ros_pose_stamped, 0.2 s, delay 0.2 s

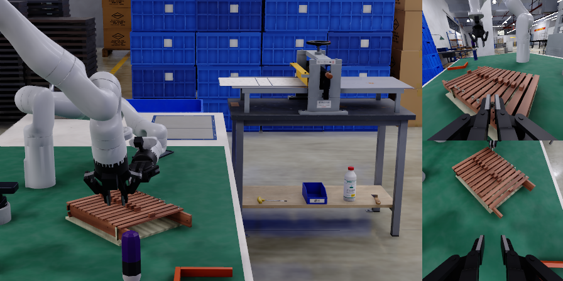R 389 -288 171, 0 50 -86, 100 0 0, 28. L 391 134 80, -16 -97 -17, -98 18 -9, 6. Camera 585 -1731 669, 2 97 -24, 100 -2 0
right_pose: {position: {x: 0.3894, y: -0.2876, z: 0.1714}, orientation: {x: -0.683, y: -0.683, z: -0.184, w: 0.184}}
right_gripper: {position: 0.0281}
left_pose: {position: {x: 0.3911, y: 0.1340, z: 0.0796}, orientation: {x: 0.468, y: -0.603, z: 0.439, w: 0.473}}
left_gripper: {position: 0.0061}

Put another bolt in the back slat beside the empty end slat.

left_pose: {position: {x: 0.3913, y: 0.1343, z: 0.0750}, orientation: {x: 0.468, y: -0.604, z: 0.439, w: 0.472}}
left_gripper: {position: 0.0052}
